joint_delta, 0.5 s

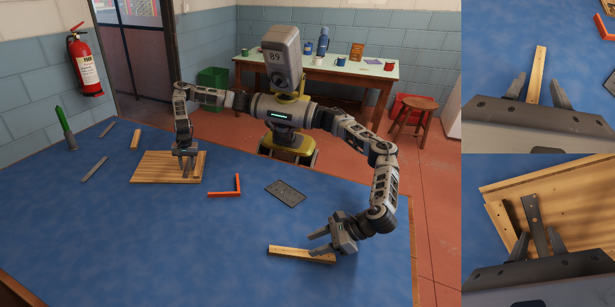R joints 117 66 -122 110 -82 80 14, 407 -320 22, 0 0 -100, 45 -89 0, 40. L joints 93 46 -102 48 -34 71 -82, 605 292 61, 23 -71 -67, -95 -31 0, 50. Torso joints 231. Base. Camera 1175 317 734, -74 -39 -55, -47 88 -1

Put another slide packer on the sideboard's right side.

R532500527494530551496496 L547427422511385485605497
